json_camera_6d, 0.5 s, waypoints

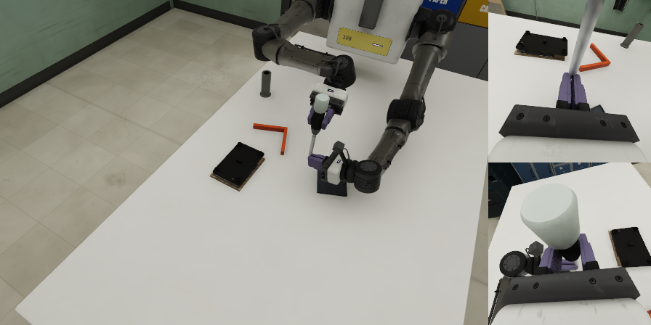R 208 -118 930, -46 86 -22, -86 -38 34, 31. L 217 -6 1039, -79 -27 55, 58 -60 54, 3. Base. Camera 865, 0 -67 -74
{"right": {"position": [0.208, -0.118, 0.930], "rotation": [-0.208, -0.347, -0.915, -0.861, -0.378, 0.339], "gripper": 0.031}, "left": {"position": [0.217, -0.006, 1.039], "rotation": [-0.183, -0.751, -0.635, 0.583, -0.603, 0.545], "gripper": 0.003}, "base": [0.000, 0.000, 0.000]}

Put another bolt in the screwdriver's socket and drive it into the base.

{"right": {"position": [0.208, -0.115, 0.934], "rotation": [-0.212, -0.341, -0.916, -0.861, -0.378, 0.340], "gripper": 0.000}, "left": {"position": [0.216, -0.008, 1.039], "rotation": [-0.133, -0.728, -0.673, 0.583, -0.606, 0.541], "gripper": 0.005}, "base": [0.000, 0.000, 0.000]}
